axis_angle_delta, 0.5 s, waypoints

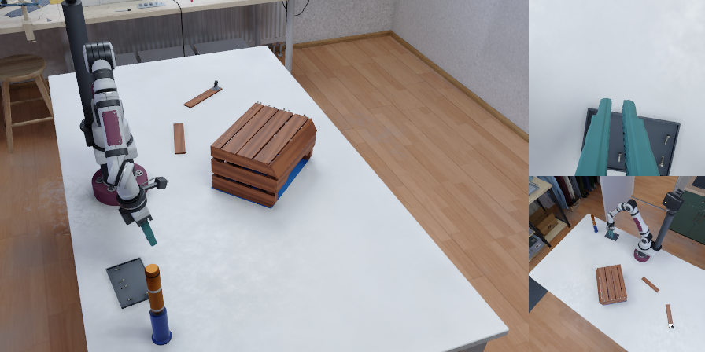R 32 -361 100, 20 6 -98, 21 -98 -2, 11. Camera -82 -1475 1144, 28 74 -61, 94 -35 2

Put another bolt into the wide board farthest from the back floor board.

position: -8.0 -2.9 -5.7; rotation: -0.25 0.97 -0.06 16.8
